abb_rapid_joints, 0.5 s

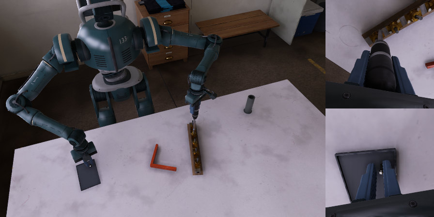R joints 60 52 -91 101 -114 70 40, 411 -247 24, 1 0 -100, -24 97 0, 12. L joints 53 70 -56 116 -100 94 -109, 385 329 188, -2 -2 -100, 50 -86 0, 33. Torso joints 430. Base. Camera 1198 -37 1123, -67 17 -72, 29 96 -5
T_ROB_R: MoveAbsJ [59.9,52.0,-90.7,101.1,-114.1,70.3,39.9], vmax, fine, tool0;
T_ROB_R: g_MoveTo 12.5;
T_ROB_L: MoveAbsJ [53.1,70.5,-56.5,115.5,-99.5,93.8,-108.5], vmax, fine, tool0;
T_ROB_L: g_MoveTo 33.0;
Set_torso [429.9];
Set_base [0.0,0.0,0.0];

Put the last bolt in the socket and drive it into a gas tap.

T_ROB_R: MoveAbsJ [57.7,51.3,-89.4,100.0,-115.3,69.5,51.1], vmax, fine, tool0;
T_ROB_R: g_MoveTo 0.5;
T_ROB_L: MoveAbsJ [52.7,70.4,-56.9,115.5,-100.4,93.4,-108.5], vmax, fine, tool0;
T_ROB_L: g_MoveTo 0.0;
Set_base [0.1,-0.1,0.0];
